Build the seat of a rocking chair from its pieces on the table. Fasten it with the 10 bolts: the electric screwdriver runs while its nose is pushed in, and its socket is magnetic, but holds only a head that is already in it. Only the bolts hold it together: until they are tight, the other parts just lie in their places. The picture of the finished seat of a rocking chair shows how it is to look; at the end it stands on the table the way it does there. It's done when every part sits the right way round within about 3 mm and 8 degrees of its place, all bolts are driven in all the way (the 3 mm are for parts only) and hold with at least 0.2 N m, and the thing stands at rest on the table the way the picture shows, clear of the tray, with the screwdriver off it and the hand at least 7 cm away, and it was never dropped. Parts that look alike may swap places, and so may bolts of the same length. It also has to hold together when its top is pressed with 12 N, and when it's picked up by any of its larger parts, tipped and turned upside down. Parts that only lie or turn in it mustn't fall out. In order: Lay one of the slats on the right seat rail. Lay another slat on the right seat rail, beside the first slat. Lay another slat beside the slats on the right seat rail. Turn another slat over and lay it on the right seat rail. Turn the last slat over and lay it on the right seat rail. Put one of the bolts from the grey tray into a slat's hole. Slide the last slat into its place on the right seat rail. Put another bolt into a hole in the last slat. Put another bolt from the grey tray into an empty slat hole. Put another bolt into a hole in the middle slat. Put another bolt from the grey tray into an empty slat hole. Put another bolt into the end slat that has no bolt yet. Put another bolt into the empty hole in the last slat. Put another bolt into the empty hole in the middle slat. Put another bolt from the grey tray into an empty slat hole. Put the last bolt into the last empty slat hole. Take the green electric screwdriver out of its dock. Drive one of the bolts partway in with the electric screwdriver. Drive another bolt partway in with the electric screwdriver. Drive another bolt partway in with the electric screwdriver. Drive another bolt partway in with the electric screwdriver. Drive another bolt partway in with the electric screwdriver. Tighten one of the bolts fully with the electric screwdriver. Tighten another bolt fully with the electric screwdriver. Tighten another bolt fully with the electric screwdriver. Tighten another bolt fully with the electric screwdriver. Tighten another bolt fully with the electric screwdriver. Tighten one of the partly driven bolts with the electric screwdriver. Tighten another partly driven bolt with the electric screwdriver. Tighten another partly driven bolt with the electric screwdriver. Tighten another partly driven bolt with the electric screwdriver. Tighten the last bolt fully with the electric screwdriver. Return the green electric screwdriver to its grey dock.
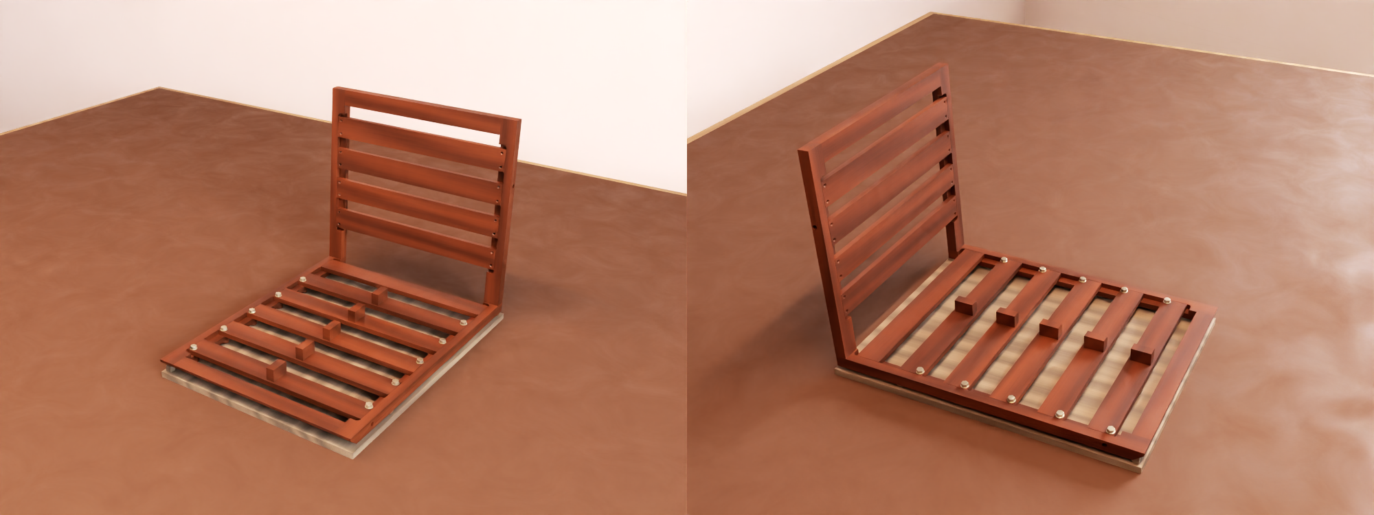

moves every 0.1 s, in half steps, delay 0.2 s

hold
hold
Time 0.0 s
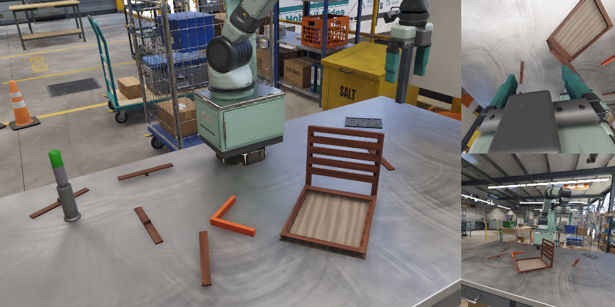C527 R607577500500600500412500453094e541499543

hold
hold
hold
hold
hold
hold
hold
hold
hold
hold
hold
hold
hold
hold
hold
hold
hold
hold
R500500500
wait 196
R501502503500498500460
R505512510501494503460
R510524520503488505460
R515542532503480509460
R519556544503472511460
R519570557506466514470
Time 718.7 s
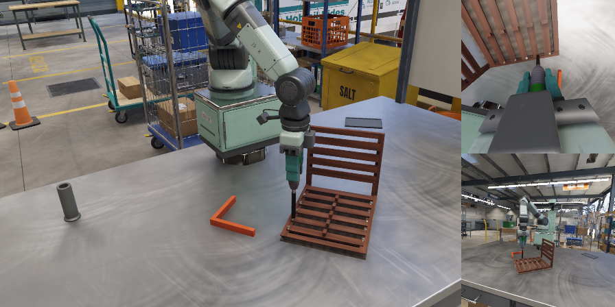C527 R532627466500600500459500409030e485513505

R497500501
hold
R497498501
R498498499
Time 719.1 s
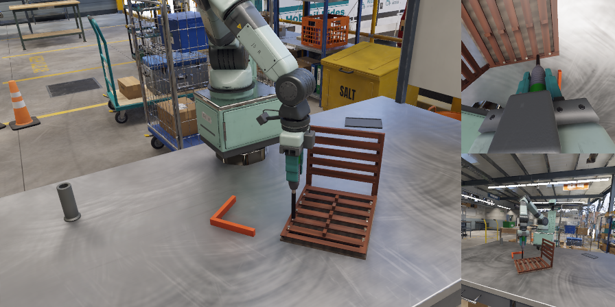C527 R532627466500600500459500409030e485513505

hold
R500500500
R500502500
R500504500
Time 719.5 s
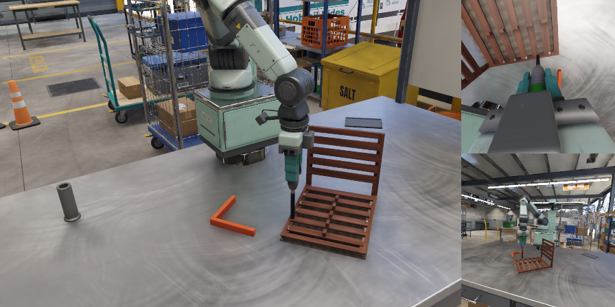C527 R531627466500600500459500409030e485513505

hold
R500504500
R500506500
hold
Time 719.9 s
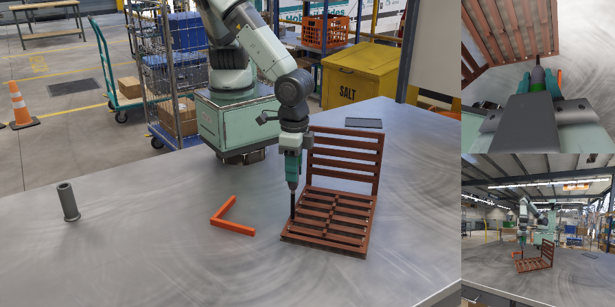C527 R531627466500600500459500409030e485514505

hold
hold
hold
R500502500
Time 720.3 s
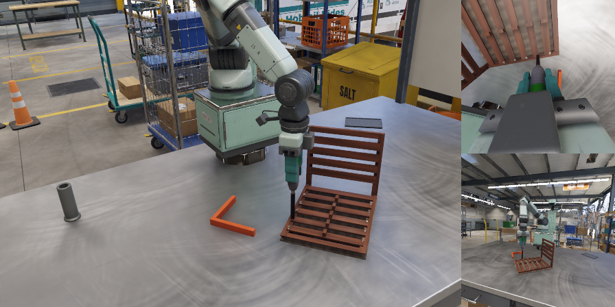C527 R531628466500600500459500409030e485514505

R500498500
hold
hold
hold
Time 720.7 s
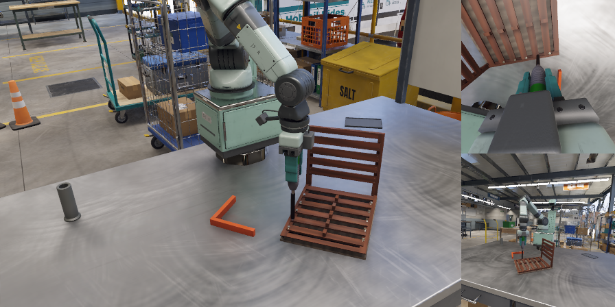C527 R531627466500600500459500409030e485514505

hold
hold
hold
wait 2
R500504500
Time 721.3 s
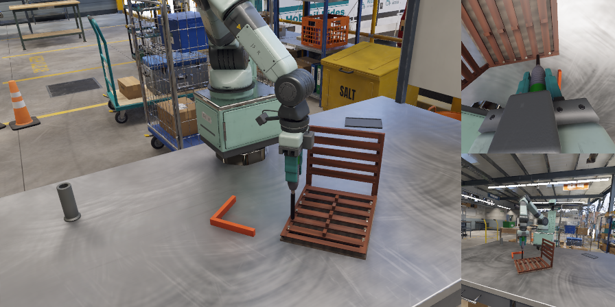C527 R531627466500600500459500409030e485514505

R498508499
R498508499
R498508499
hold
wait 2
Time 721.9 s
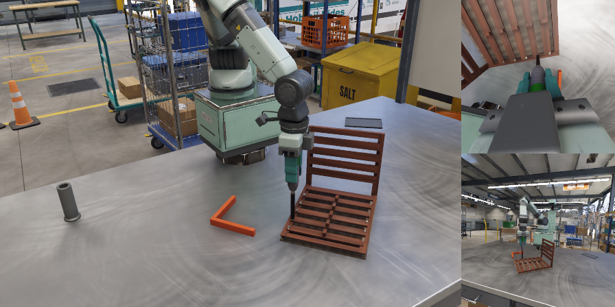C527 R531628466501600500459501409030e485514505

hold
hold
hold
hold
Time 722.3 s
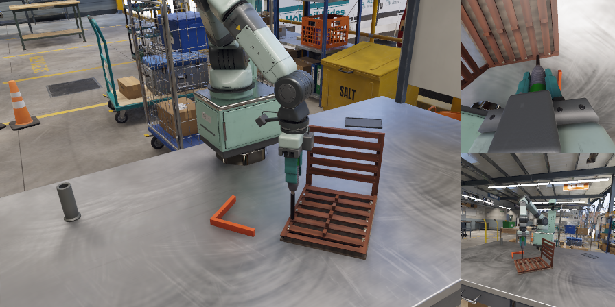C527 R531628466501600500459501409030e485514505

hold
R500502500
R500498500
R500498500
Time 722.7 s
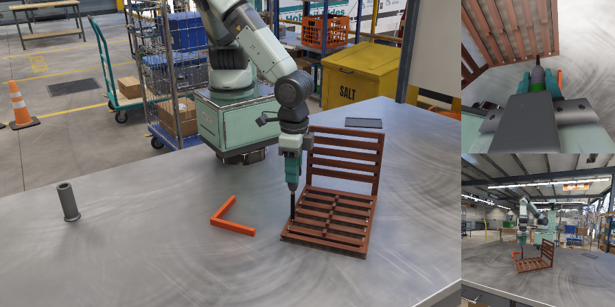C527 R531628466501600500459501409030e485514505

hold
hold
hold
hold
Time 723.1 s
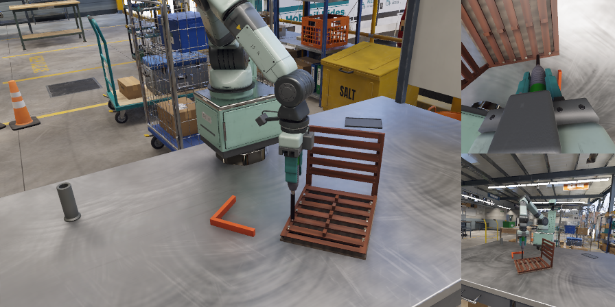C527 R531628466500600500459500409030e485514505

hold
hold
hold
hold
hold
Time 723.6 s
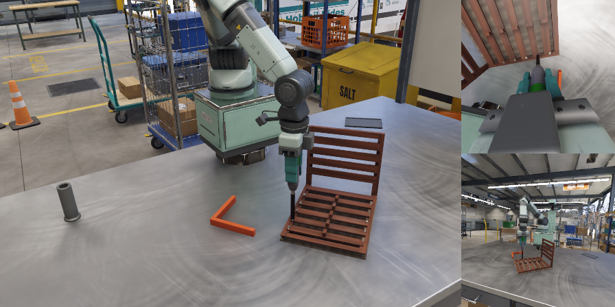C527 R531628466501600500459500409030e485514505

hold
R496500492504500499500
R494500487510500495500
R490502478518502491500
R487504468525500489500
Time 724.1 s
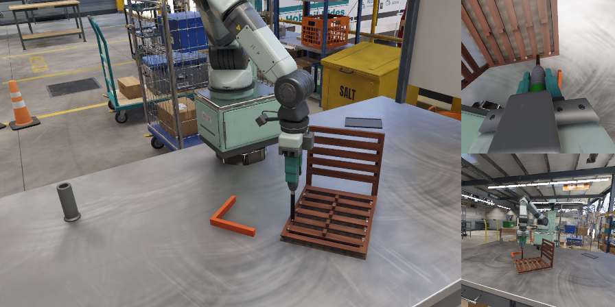C527 R531628466501600502459502409030e484515504

R485506463530500486500
R485508462530500486500
R485510463527500488500
R485512468523500488500
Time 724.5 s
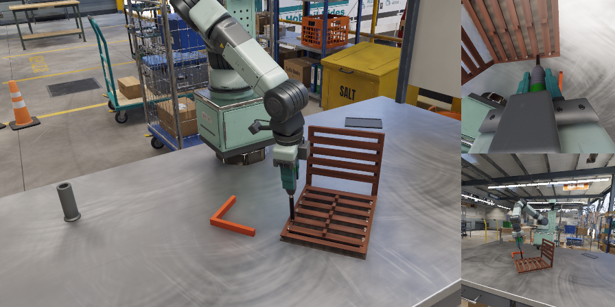C527 R529628460509597520460522411030e476527498

R488510473518500491500
R492508480513500494500
R495502490508500496500
R499494497
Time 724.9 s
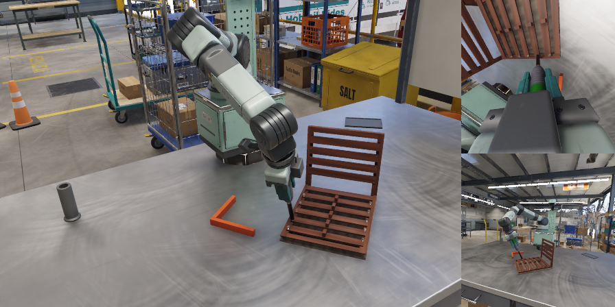C527 R526631453518590540463544418030e475542491

R502488501497500501500
R501486504495500503500
R501482509487500506500e489464515
R506478513478500510500
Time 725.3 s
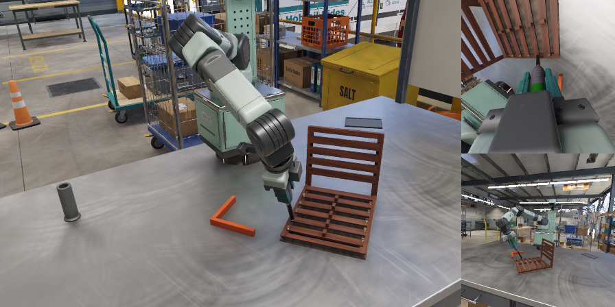C527 R525630452519589542464546419030e475544491

R510478516471500512500
R508482520468500513500
R510486522470500514500
R510490520472500514500
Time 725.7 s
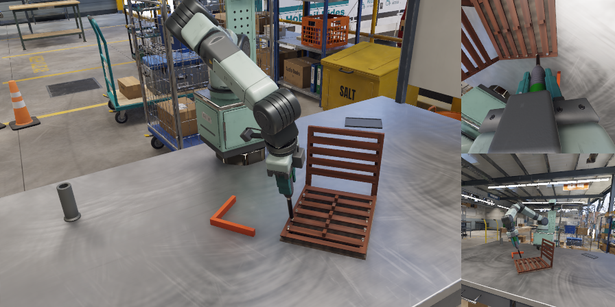C527 R526626455513595528461531413030e474532495

R506496514477500512500
R505498512480500508500
R502500507487500506500
R501502503492500504500
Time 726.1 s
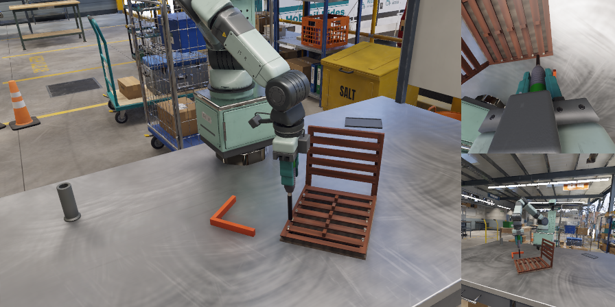C527 R528625459503600507459508409030e479519502

R501502503496500501500
hold
hold
hold
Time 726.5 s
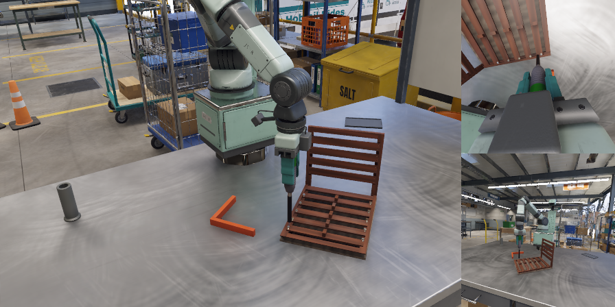C527 R529625460501600500459500409030e482515504

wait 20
R499498497
R497498495
R496500492
R495500490
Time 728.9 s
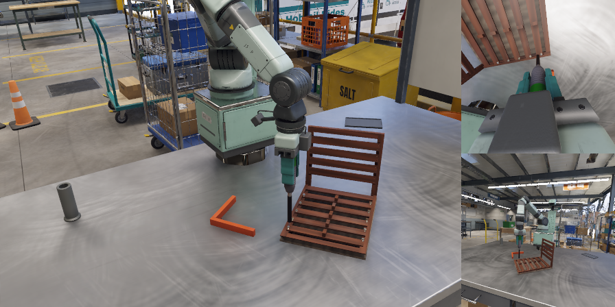C527 R528625460501600500459500409030e482515504

R495502490
R496502492
R498502493
R499502496
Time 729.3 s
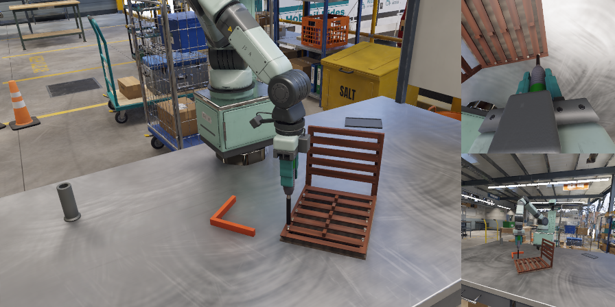C527 R527626458501600500459500409030e482516503

R501502498
R502502501
hold
R500500500
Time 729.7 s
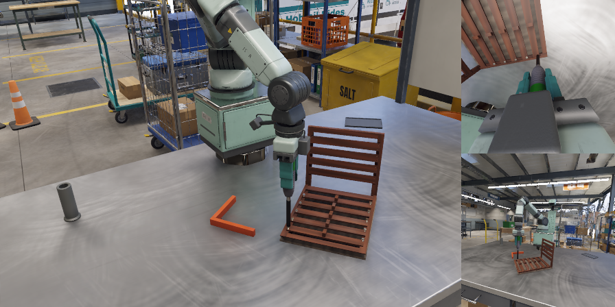C527 R527626457501600500459500409030e482517503

R500502500
hold
hold
R500500500
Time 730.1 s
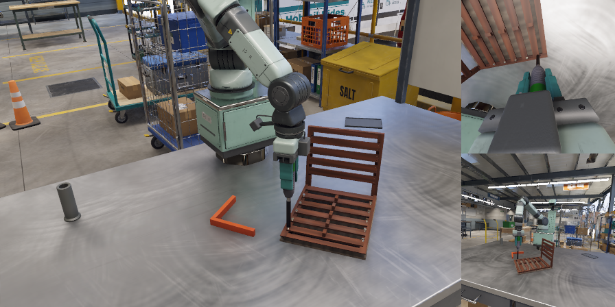C527 R527627457501600500459500409030e482517502

hold
R499500497
R497500497
hold
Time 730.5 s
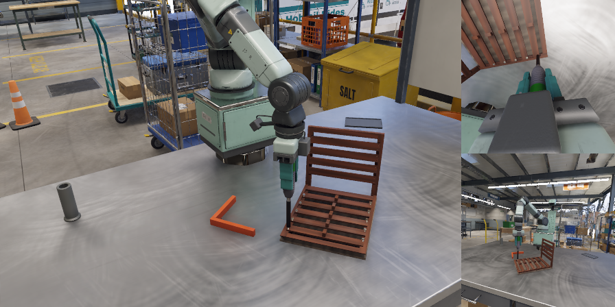C527 R527627457501600500459500409030e482518502

hold
R498502499
hold
R498504499
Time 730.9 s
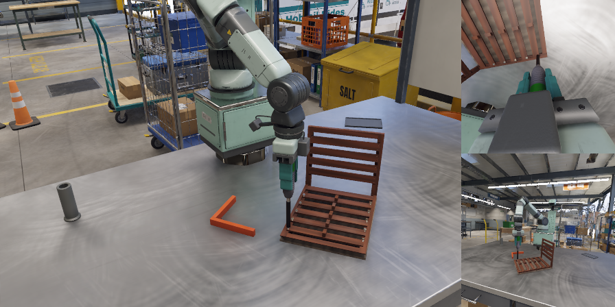C527 R527627457501600500459501409030e481518502

R500506500
R498508499
R498508499
hold
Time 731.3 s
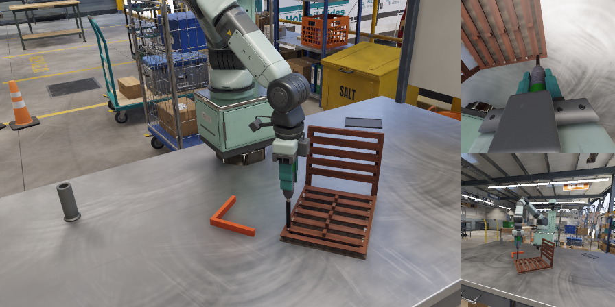C527 R527627457501600500459501409030e481518502

hold
hold
hold
R499500502
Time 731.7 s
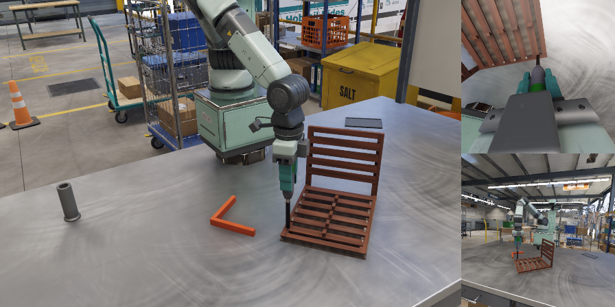C527 R527628456501600500459500409030e481518502

R499498502
R500498500
hold
hold
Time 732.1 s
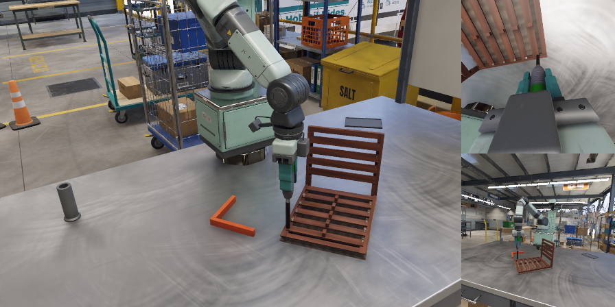C527 R527627457501600500459500409030e481518502

R500498500499500502500
hold
hold
hold
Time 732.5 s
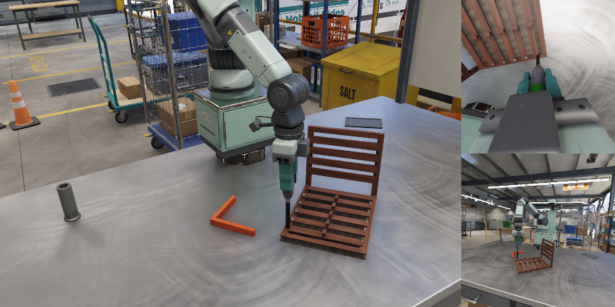C527 R527627457501600500459500409030e482518502

hold
R500502500
R502506501
R500508500
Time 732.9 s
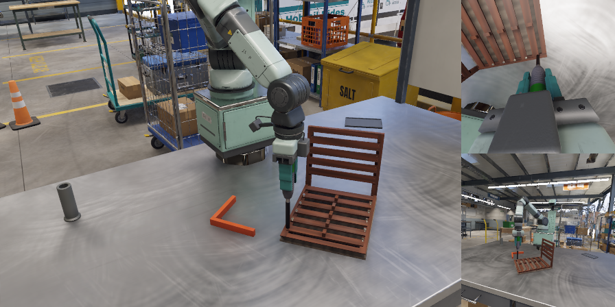C527 R527627457501600500459500409030e482518502

R500508500
R500508500
hold
hold
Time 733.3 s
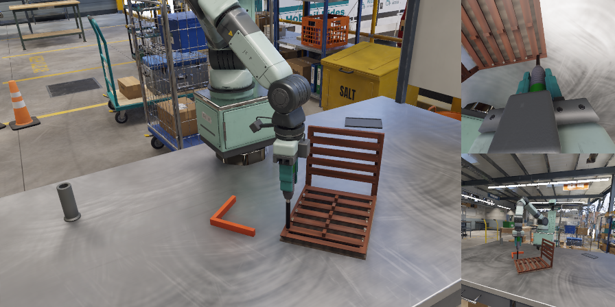C527 R527628457500600500459500409030e482518502

hold
hold
hold
hold
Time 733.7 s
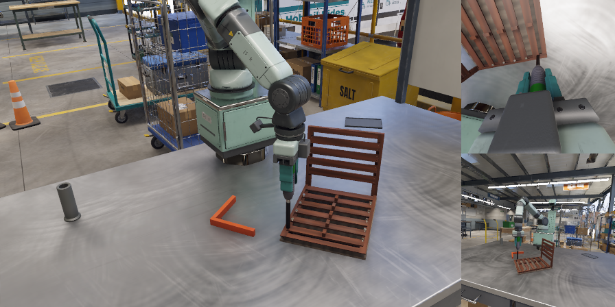C527 R527628457500600500459500409030e482518502

hold
R498502499
R498498499
hold
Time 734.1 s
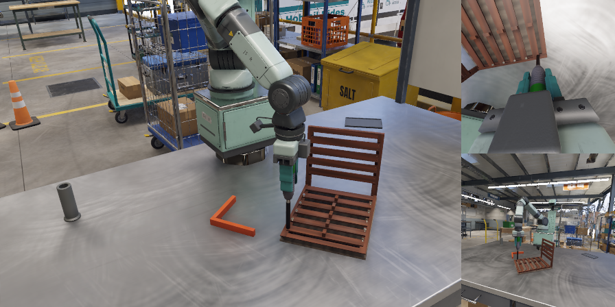C527 R527628457500600500459500409030e482518502

hold
R500500500
hold
hold
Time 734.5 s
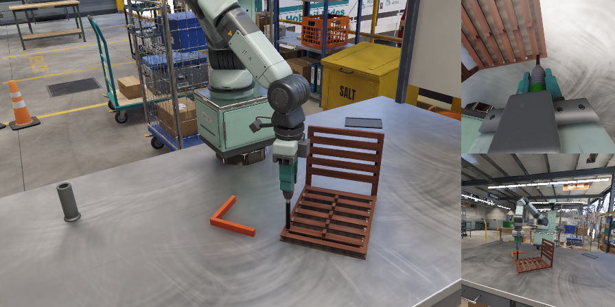C527 R527628457501600500459500409030e482518502

hold
hold
hold
hold
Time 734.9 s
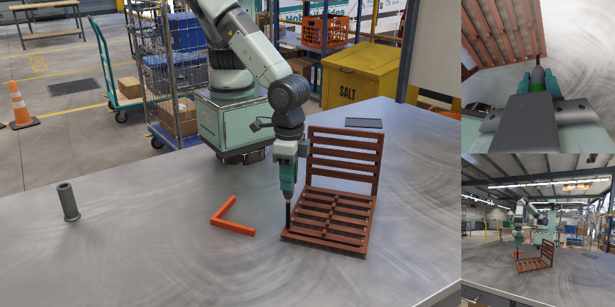C527 R527628457500600500459500409030e482518502

hold
hold
R497500495504500499500
R494502487509500497500
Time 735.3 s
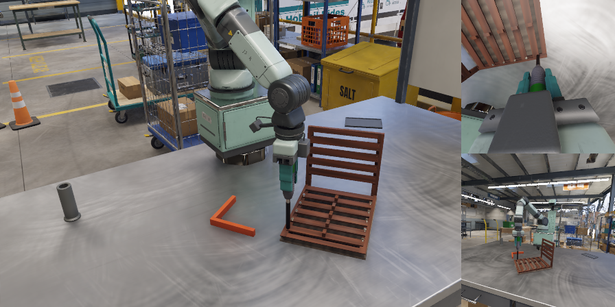C527 R527628457500600500459500409030e482518502

R490502478517500493500
R487504468525500489500
R486506466527500488500
R484506465527500488500
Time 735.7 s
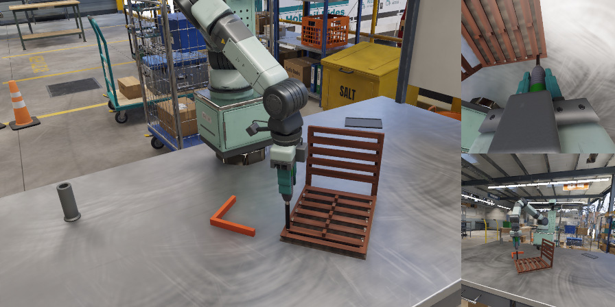C527 R526628453505599511460512409030e479523499

R484510465527500488500
R483512467527500488500
R486510472522500490500
R488508477517500493500
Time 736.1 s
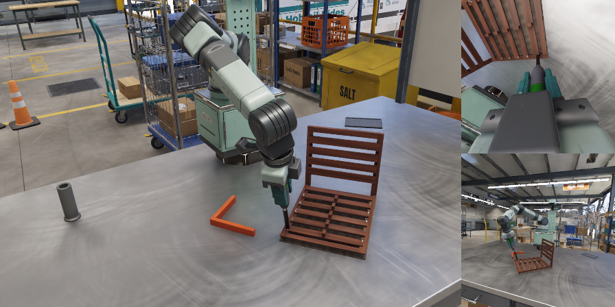C527 R522630446515593533462536415030e476540492

R496502486508500496500
R499496496504500499500
R505488497500500500500
R511480499
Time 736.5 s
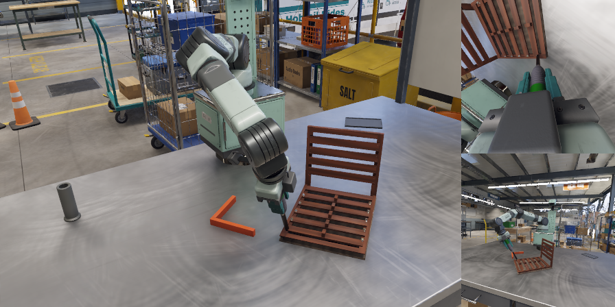C527 R520631442519588543464547419030e479552488

R528474499493500502500
R546472496487500506500e515468505
R562474497480500508500
R573478496478500510500
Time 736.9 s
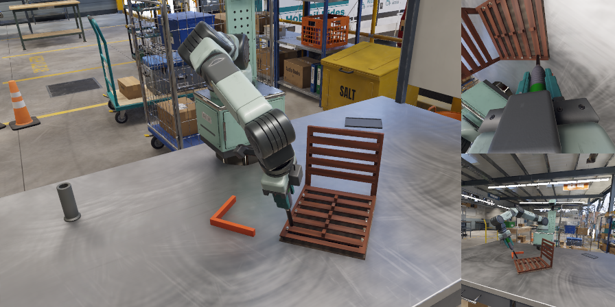C527 R525627442518590540463543418030e480549488

R580482499475500511500
R585484498474500510500
R585490496474500510500
R584496494475500511500
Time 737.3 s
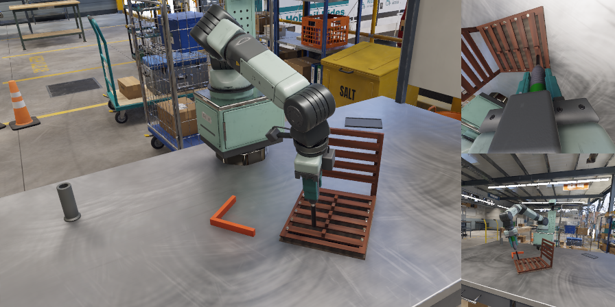C527 R541622441510597523461526412030e489540490

R578502494478500510500
R570506491483500507500
R557508491488500505500
R549510493491500503500
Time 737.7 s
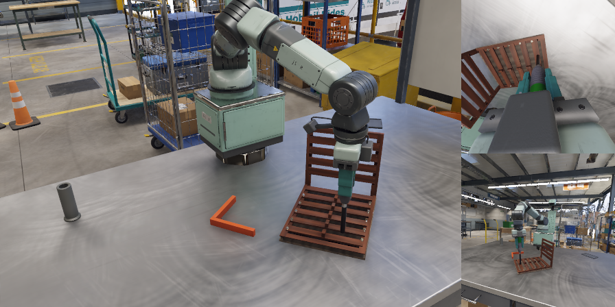C527 R559622440503600506459507409030e503535492

R532510493493500502500
R518506495
R509502497
hold
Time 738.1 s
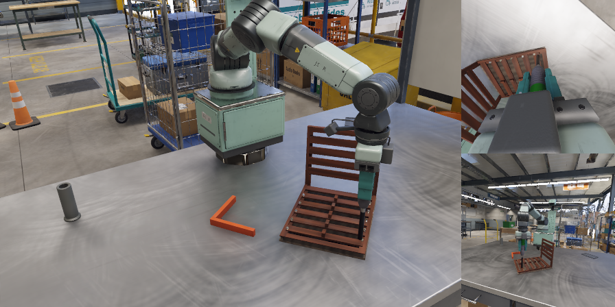C527 R568625438501600500460500409030e513538493

R500500500
hold
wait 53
R501498504
R504498508
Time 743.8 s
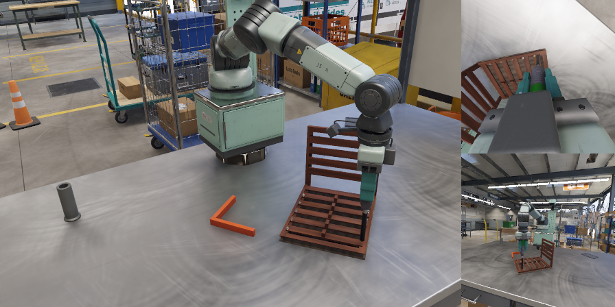C527 R569625438501600500459500409030e514539493

R503498509
R503500509e496498499
R503502509
R504504508
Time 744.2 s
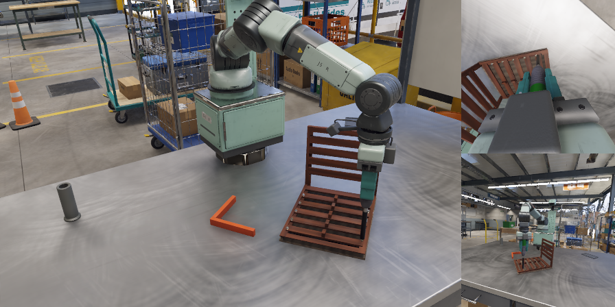C527 R569625440501600500459500409030e514538493

R503502503
R500502500
R500502500
R500504500
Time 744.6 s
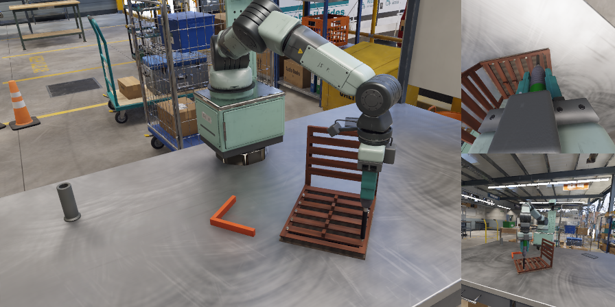C527 R570626441501600500459500409030e514538493

hold
R500502500
hold
hold
